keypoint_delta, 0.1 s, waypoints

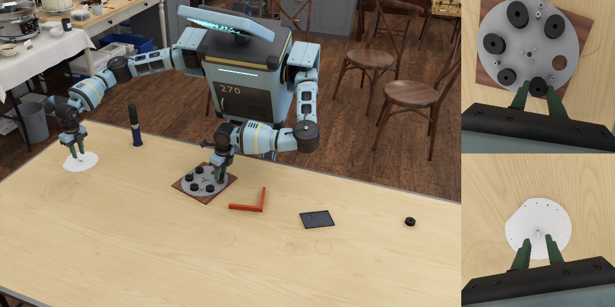R -681 1043 1463, 0 100 0, 53 -1 85, 30. L -46 1043 1310, -9 99 6, 57 1 82, 35. Base. Camera 1090, 0 58 81, 100 0 0

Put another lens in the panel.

R500499500501501500499501500 L500506500492500488510500512 B500500500
